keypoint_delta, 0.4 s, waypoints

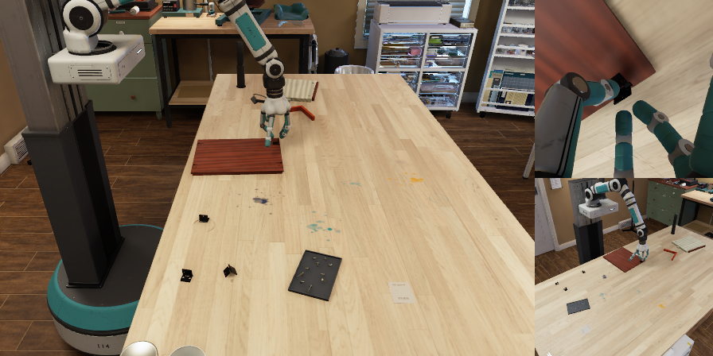R 37 696 1473, 7 100 -2, 100 -7 0, 21, tips 0 -21 147, 112 -36 130, 10 14 147, -10 14 146, -112 -37 129. Base. Camera 1505, 0 52 86, 100 0 0

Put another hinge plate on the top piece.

R516457490479499503488505506t500502500i500500500m501501500r499502500l500500500 B500500500
